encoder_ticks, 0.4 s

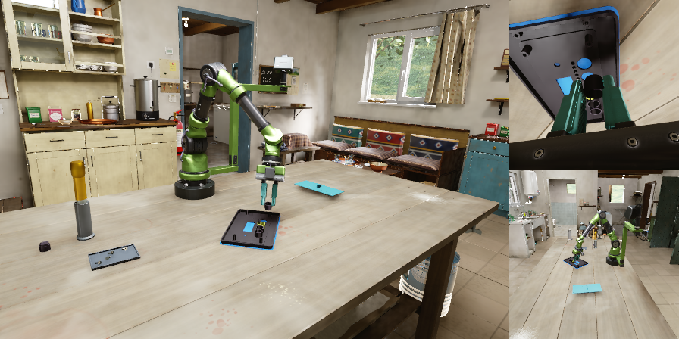R joints 4 25 28 117 -58 50 88, 395 73 71, 22 -24 -95, 72 69 0, 23. Camera 1120 -569 438, -76 60 -25, 61 79 3
2095,2329,2367,3374,1386,2620,3050,23

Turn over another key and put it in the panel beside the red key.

2010,2352,2264,3417,1191,2586,3264,0
